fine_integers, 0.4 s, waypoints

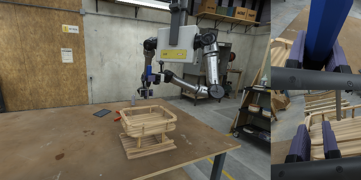R 329 -70 257, 65 74 17, 75 -66 0, 22. L 426 -47 388, 90 -43 -1, -43 -90 0, 32. Base. Camera 1154 319 519, -82 -51 -25, -54 84 3
32938,-7021,25714,-15507,-7020,-18393,2197,42593,-4715,38805,19917,-4539,19640,3177,0,0,0

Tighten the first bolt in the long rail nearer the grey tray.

36771,-11932,25714,-16002,-6465,-18997,2197,48880,-9013,38805,19626,-4881,19346,2049,-7,-12,-2
